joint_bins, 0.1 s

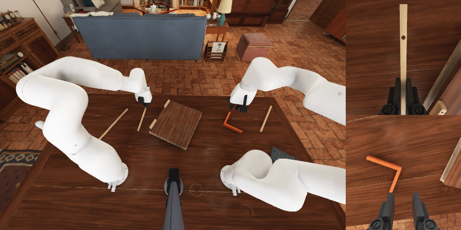R joints 46 -38 -40 140 -25 72 31, 389 -342 241, 0 0 -100, 18 98 0, 26. L joints 23 7 -9 130 1 43 7, 499 213 108, 0 0 -100, -11 -99 0, 6. Camera -87 2 799, 59 2 -81, 3 -100 0

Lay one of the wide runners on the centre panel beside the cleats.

128 128 128 128 128 128 128 75 133 130 133 122 127 131 129 0
